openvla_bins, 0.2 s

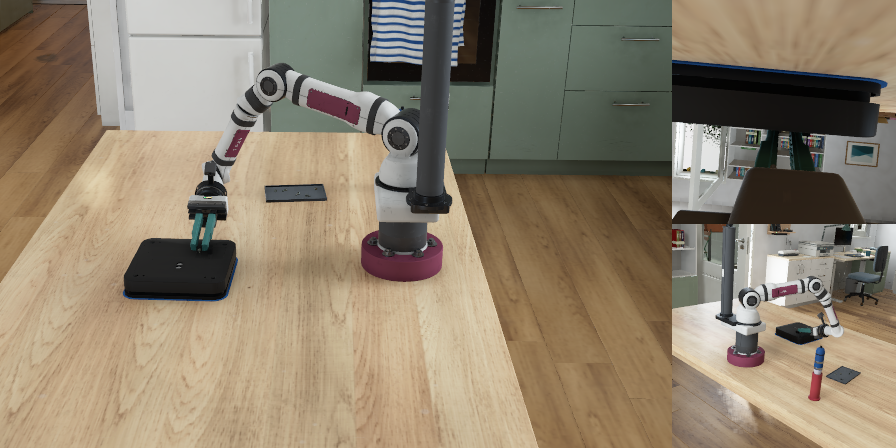R -280 41 1960, -4 64 -77, 100 2 -3, 11. Camera 893, 1 -91 -41

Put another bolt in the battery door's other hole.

129 119 126 129 126 130 36
